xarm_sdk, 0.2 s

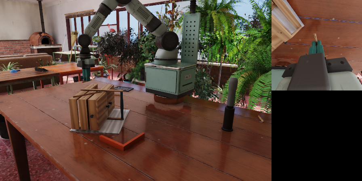R 417 -303 924, 0 -1 -100, 26 -96 1, 6. Camera 1039 683 1165, -70 -66 -27, -69 73 -1
arm.set_servo_cartesian([417.2, -303.3, 923.7, 179.3, 0.4, 15.3])
arm.set_gripper_position(58)

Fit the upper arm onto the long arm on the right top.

arm.set_servo_cartesian([443.1, -262.6, 948.7, 179.3, 0.4, 10.8])
arm.set_gripper_position(5)
